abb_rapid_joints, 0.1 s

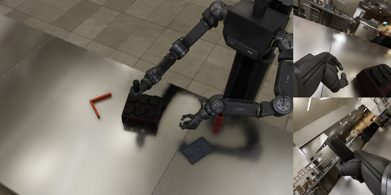R joints 39 19 -26 69 -11 -3 127, 748 -167 234, 64 77 6, 76 -64 13, 0, tips 30 53 86, 17 30 59, 5 28 59, -7 25 56, -18 24 54. L joints 56 31 -74 90 24 -40 126, 628 16 105, 26 -81 -52, -88 -43 23, 2, tips 14 -29 90, 15 -50 92, 5 -37 62, -9 -33 56, -18 -33 50. Torso joints 688. Base. Camera 1361 515 1326, -45 -46 -76, -71 71 0
T_ROB_R: MoveAbsJ [39.4,19.5,-25.6,68.6,-10.6,-2.8,127.2], vmax, fine, tool0;
T_ROB_R: g_MoveTo 0.0;
T_ROB_R: Set_thumb [29.7,53.2,86.4];
T_ROB_R: Set_index [16.9,29.8,59.4];
T_ROB_R: Set_middle [4.7,28.5,59.3];
T_ROB_R: Set_ring [-7.3,24.9,56.2];
T_ROB_R: Set_little [-17.8,24.2,54.1];
T_ROB_L: MoveAbsJ [55.5,31.2,-73.6,90.1,24.0,-39.8,126.3], vmax, fine, tool0;
T_ROB_L: g_MoveTo 2.4;
T_ROB_L: Set_thumb [14.2,-28.5,90.0];
T_ROB_L: Set_index [15.0,-50.4,91.5];
T_ROB_L: Set_middle [5.3,-36.6,62.0];
T_ROB_L: Set_ring [-8.7,-33.5,55.6];
T_ROB_L: Set_little [-17.5,-33.2,49.5];
Set_torso [688.0];
Set_base [0.0,0.0,0.0];

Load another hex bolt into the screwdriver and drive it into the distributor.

T_ROB_R: MoveAbsJ [39.2,18.9,-24.9,67.8,-10.9,-2.1,127.0], vmax, fine, tool0;
T_ROB_R: Set_thumb [28.4,55.0,85.3];
T_ROB_R: Set_index [17.9,37.8,46.6];
T_ROB_R: Set_middle [4.2,37.4,48.3];
T_ROB_R: Set_ring [-9.0,36.8,43.1];
T_ROB_R: Set_little [-18.5,34.2,38.6];
T_ROB_L: MoveAbsJ [55.6,31.2,-73.6,89.9,24.1,-39.8,126.2], vmax, fine, tool0;
T_ROB_L: g_MoveTo 1.8;
T_ROB_L: Set_thumb [14.3,-28.2,90.0];
T_ROB_L: Set_index [14.9,-49.7,91.4];
T_ROB_L: Set_middle [5.3,-36.3,61.5];
T_ROB_L: Set_ring [-8.8,-33.2,55.5];
T_ROB_L: Set_little [-17.3,-33.2,49.7];
Set_base [0.1,0.0,0.0];
